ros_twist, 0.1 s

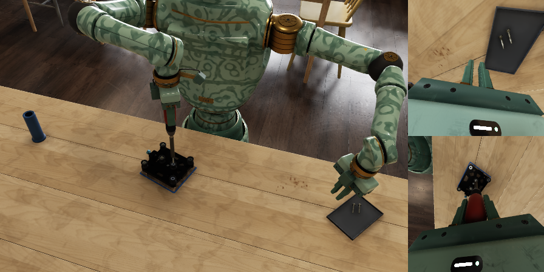R 486 -8 254, 0 0 -100, 87 50 0, 34. L 452 499 66, 0 -22 -98, 69 71 -16, 13. Base. Camera 1168 294 917, -68 -20 -71, -30 95 2

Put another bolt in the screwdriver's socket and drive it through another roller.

right_twist: {linear: {x: 0.000, y: 0.000, z: 0.000}, angular: {x: 0.00, y: 0.00, z: 0.00}}
right_gripper: {position: 0.000}
left_twist: {linear: {x: -0.003, y: 0.106, z: -0.008}, angular: {x: 0.40, y: 0.15, z: 1.19}}
left_gripper: {position: 0.013}
cmd_vel: {linear: {x: 0.000, y: 0.000}, angular: {z: 0.00}}
